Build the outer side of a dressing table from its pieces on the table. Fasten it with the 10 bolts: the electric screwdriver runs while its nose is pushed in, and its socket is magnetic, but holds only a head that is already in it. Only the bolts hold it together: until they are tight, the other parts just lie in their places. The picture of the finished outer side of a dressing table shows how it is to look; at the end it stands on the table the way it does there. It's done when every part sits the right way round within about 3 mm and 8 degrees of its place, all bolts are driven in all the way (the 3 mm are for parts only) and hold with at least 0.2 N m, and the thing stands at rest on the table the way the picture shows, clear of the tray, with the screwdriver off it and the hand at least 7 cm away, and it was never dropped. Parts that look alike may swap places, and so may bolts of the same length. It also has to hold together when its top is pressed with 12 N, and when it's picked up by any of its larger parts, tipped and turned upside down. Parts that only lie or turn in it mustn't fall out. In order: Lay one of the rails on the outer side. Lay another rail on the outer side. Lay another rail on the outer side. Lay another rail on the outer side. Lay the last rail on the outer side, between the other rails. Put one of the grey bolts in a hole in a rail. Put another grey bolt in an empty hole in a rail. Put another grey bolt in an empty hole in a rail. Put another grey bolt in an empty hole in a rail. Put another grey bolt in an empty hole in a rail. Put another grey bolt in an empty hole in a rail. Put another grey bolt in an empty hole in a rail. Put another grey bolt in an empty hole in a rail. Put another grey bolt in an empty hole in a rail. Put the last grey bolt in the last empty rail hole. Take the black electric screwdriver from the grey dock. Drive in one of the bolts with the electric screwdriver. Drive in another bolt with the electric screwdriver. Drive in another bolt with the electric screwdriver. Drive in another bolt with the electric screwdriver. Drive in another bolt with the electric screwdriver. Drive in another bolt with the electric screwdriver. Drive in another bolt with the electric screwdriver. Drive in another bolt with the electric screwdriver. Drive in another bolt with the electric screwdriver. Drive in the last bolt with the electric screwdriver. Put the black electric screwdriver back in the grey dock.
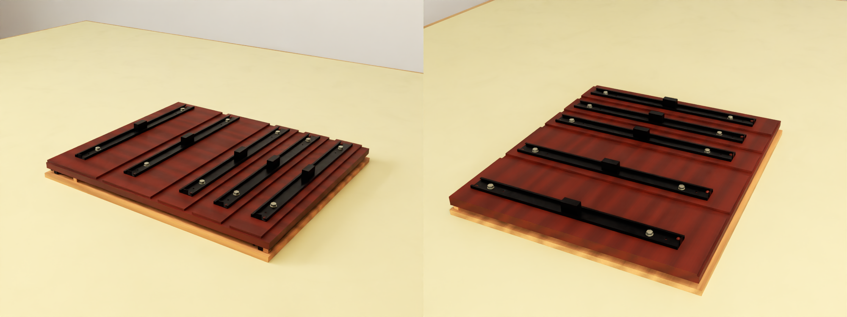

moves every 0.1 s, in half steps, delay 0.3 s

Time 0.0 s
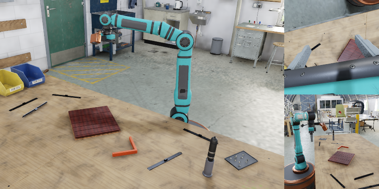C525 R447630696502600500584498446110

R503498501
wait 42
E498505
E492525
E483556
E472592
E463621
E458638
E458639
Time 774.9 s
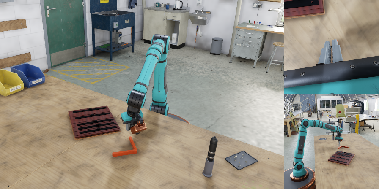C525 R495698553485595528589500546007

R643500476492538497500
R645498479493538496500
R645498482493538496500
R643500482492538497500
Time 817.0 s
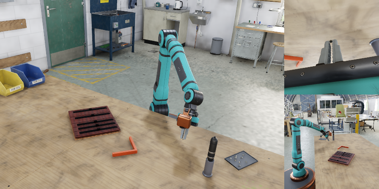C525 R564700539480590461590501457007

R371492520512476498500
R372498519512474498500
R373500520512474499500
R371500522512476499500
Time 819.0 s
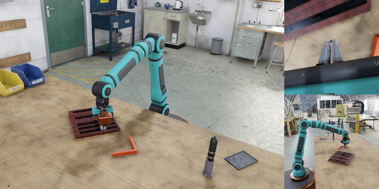C525 R454700555502600493596500528007

R422514512507484505500
R453520508505490504500
R480522504
R496518505
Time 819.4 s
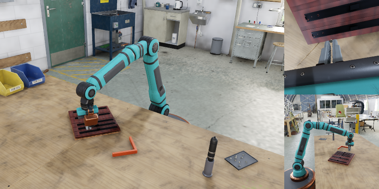C525 R434702557501600499592499540007

R503512504
hold
R502502501
hold
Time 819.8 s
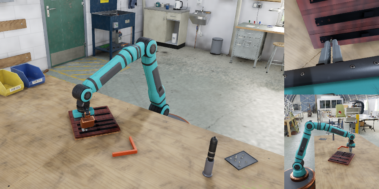C525 R429705558500600501590500543007

hold
hold
hold
hold
hold
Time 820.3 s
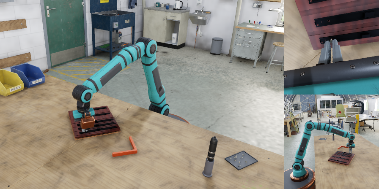C525 R429706558500600501590500543007

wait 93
R502498501
R502502501501500503500
R503504499
R503506499501500503500
R502506501501500503500
R501506503
R501504503
R501504503
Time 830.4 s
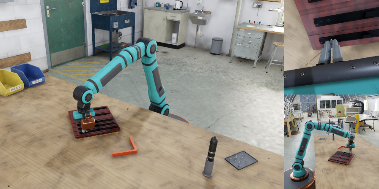C525 R430707558498600501590501543007

hold
R502506501
R502506501500492500500
R504506502500478500500
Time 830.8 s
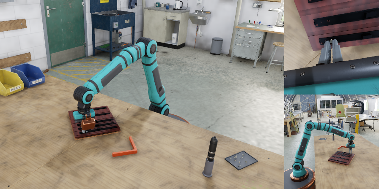C525 R430708558498600501590502543007

R505506503500452500500
R507506504500424500500
R507504504502410501500
R506504505502412501500
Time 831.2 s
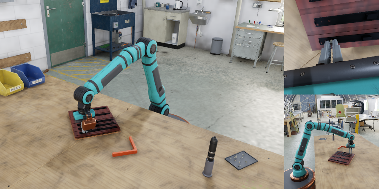C525 R430708558498600501587502549007

R504502504501422501500
R504502505500428500500
R501498506500430500500
R501498506500430500500
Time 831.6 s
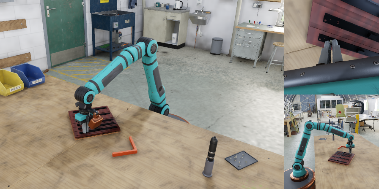C525 R431709559497600500554501584006

R502498506501430502500
R501498506500430502500
R501498506502424502500
R500498506502410502500
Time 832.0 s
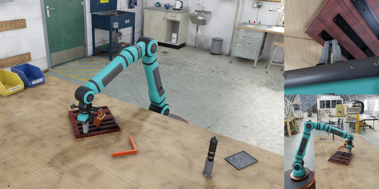C525 R431709559498600499515501599006

R502498504502410502500
R501498504500424502500
R501498503500456500500
R501500503500492500500
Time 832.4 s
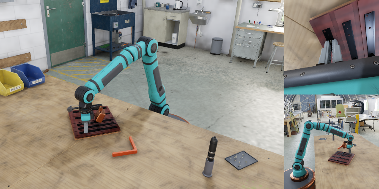C525 R431709560499600498468501595006

R503500499500532500500
R504500498500564500500
R505502496500590500500
R504502495498606499500
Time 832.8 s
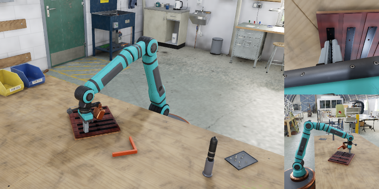C525 R431709561499600498447501585006

R502502494499616498500
R501502492496622498500
R500502492498622498500
R498500492498622498500
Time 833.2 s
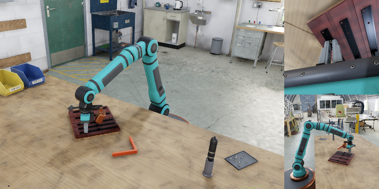C525 R431709560498600499496501600007

R497500493497622499500
R495500496497622499500
R494500497497622500500
R494500498497622500500
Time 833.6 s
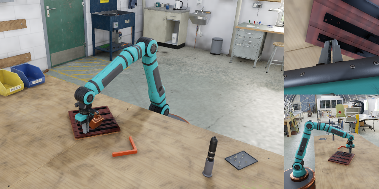C525 R431709559498600501562500578007

R494500499497622501500
R494500500498622499500
R494500501498622500500
R494500503498622500500
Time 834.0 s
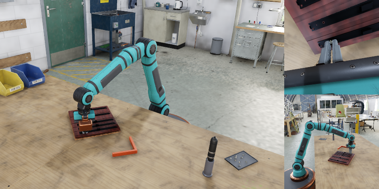C525 R430709558499600502596501527007

R493500506498622501500
R493500508497622499500
R493500507499622498500
R495498509499622499500
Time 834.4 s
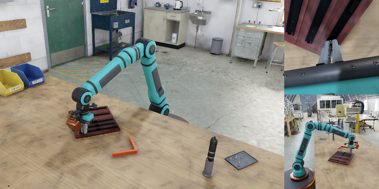C525 R429709558500600503586502449006

R497498508498622499500
R500498511500622500500
R502500511500622498500
R504500510500620498500
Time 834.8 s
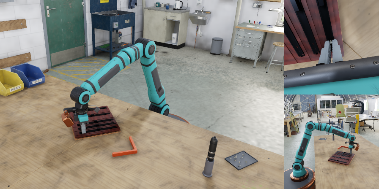C525 R428709559501600502539501408007

R505500509500620498500
R505500509499622498500
R506500508499622498500
R506500508499622498500
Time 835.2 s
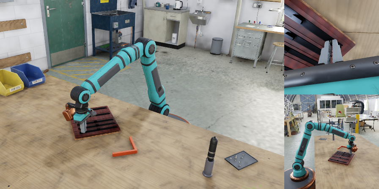C525 R428709560502600500461501408007

R508500507500622497500
R509500505499622497500
R509500504499618497500
R510500502498610498500
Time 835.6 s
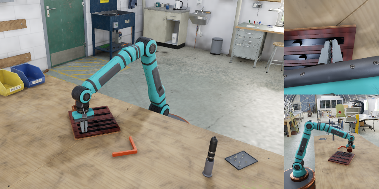C525 R428709561501600499410500457007

R508500500500592498500
R508500499500570498500
R506500498499544498500
R504500500499522498500
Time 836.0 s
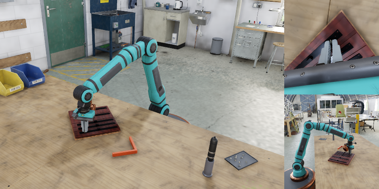C525 R429709562500600498403501523006

hold
R503500501500502500500
hold
hold
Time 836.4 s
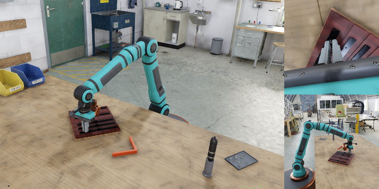C525 R430709561500600498412501548006

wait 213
R502498499
R506480499500496500500
R514458497500494500500
R547450495502482499500
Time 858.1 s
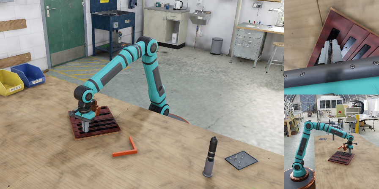C525 R430709561500600498412501548006

R586460490504468498500
R619478487507458496500
R631488483507454497500
R635494484508452497500
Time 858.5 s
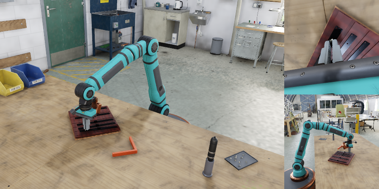C525 R434704561501600499410501543006

R636494487508452498500
R633492489508452498500
R628492490508452499500
R623492487508452499500
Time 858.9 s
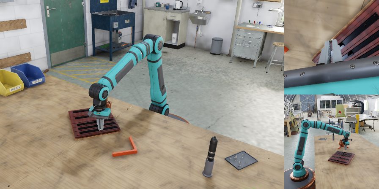C525 R455702558502600503402501518006

R622496483508452500500
R623496484508452501500
R625496485508452501500
R627496488508452502500
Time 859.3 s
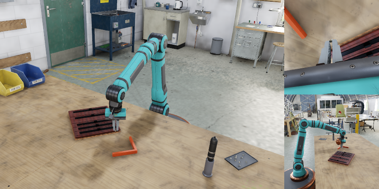C525 R477701556500600509401501490006

R627498485508452502500
R625498484508452503500
R621498484507454503500
R621498486507454504500
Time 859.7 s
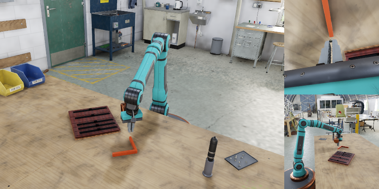C525 R498701553496599513407501462006

R622500487507454504500
R624498486505452506500
R627498486505452507500
R624498487504452507500
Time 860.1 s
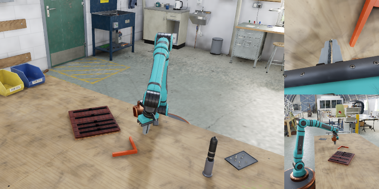C525 R518701550489598516421501438006

R620498487504454504500
R619498487504454505500
R619498488503454505500
R623496485502452508500
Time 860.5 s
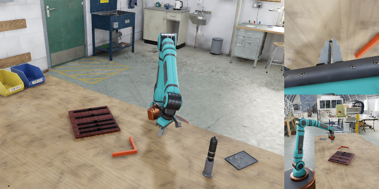C525 R539701548481597515442501419006

R625496484502452508500
R628494481501452508500
R628496480501452508500
R631496481500454508500
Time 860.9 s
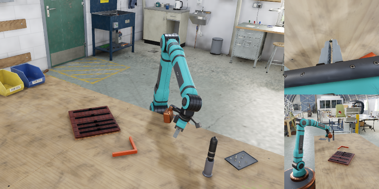C525 R557701545474596511463501407006

R630498480499454508500
R631498481499454508500
R627496482498452508500
R627494481498452508500
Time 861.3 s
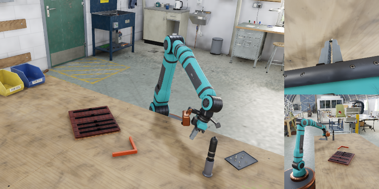C525 R581701541466594503494501400006

R627492480497452508500
R626492476497452508500
R628494477496454507500
R628496475496454507500
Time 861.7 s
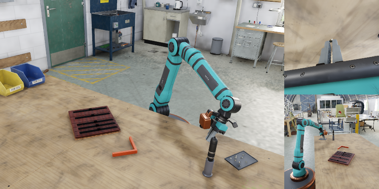C525 R603700537462592492521501402006

R629498475493452506500
R628500476492452507500
R626502478492452507500
R619512482494456505500
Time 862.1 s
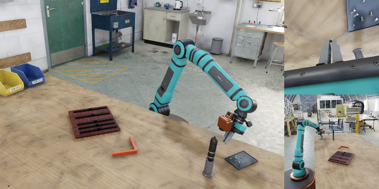C525 R625700533461590480547501412006

R605520483495462503500
R572532489496474502500
R537536495
R511534501
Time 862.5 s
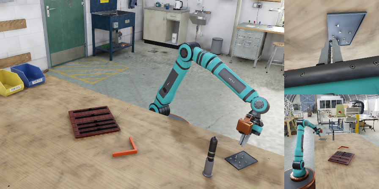C525 R646701529465588467569501428006

R501524501
R500516503
R501508502
hold
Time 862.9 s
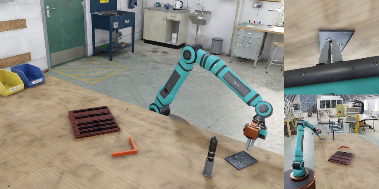C525 R653707527467587463575500434006

hold
R498498501
hold
hold
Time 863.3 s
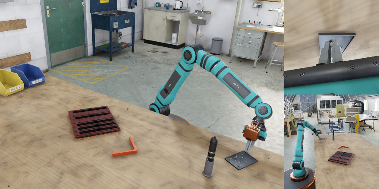C525 R653710527467587463575500434006

hold
R500496503
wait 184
R500498503497504503500
R500500506494512508500
R500502506492516509500
R501506504493514507500
R500508503
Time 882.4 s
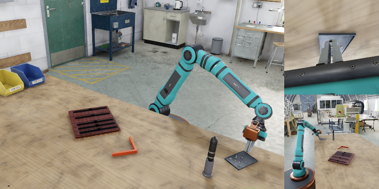C525 R653710527466586463574500433006

R499506504
R499504504
R497502503
hold
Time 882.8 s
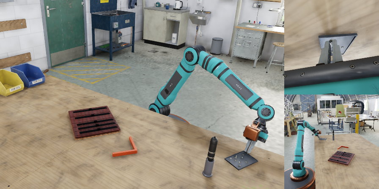C525 R653711528461584462569500428006

hold
R501496501500500500505
R501496501
hold
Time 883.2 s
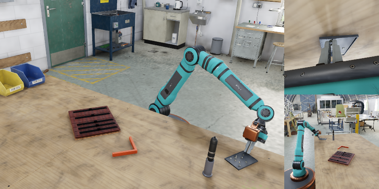C525 R653712528460584462569500428006

hold
R499496504499502501500
R499496504496508504500
R500494506492516509504
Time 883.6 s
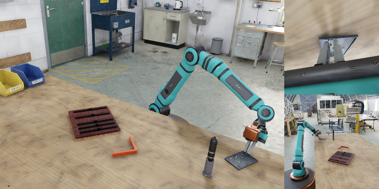C525 R653712528460584462569500428011

R503492506489524515500
R505492507488526516497
R503494505489526517500
R502496504492522514500
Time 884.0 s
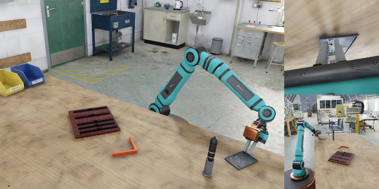C525 R653712528457582462567500425015

R501496506495516511500
R501496506496512507500
R500494504497508505500
hold
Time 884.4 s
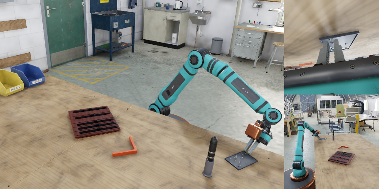C525 R654711529445575464555500416012

hold
R501498503499502502500
hold
R501498503
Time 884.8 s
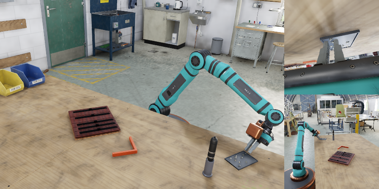C525 R654710529440572466550501413012

hold
hold
hold
hold
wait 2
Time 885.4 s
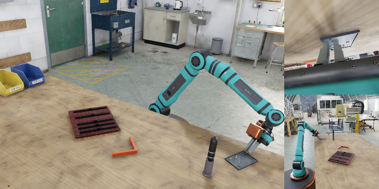C525 R654711529439572466549501413012

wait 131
R496492500500502500504
R488484493500508500500
R476480482499516502500
R462484470500526504500
R455490465500532504500
R454496465500534504500
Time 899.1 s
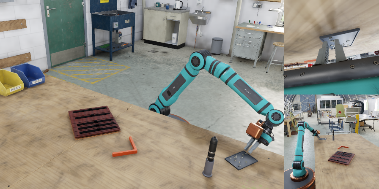C525 R654710529439572467548501412016

R462496471501528503500
R474496478501520503500
R483496487501514502500
R492496492
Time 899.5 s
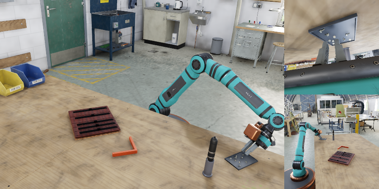C525 R646708523432570479531502405016

R495498497500506502500
hold
hold
R498496502
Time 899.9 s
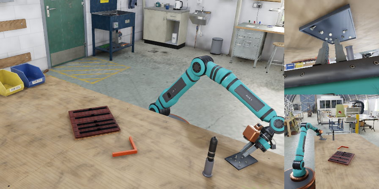C525 R644708520430570485523503403016

hold
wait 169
R500498502500500500503
R500506502498500500500
R499518504494500499497
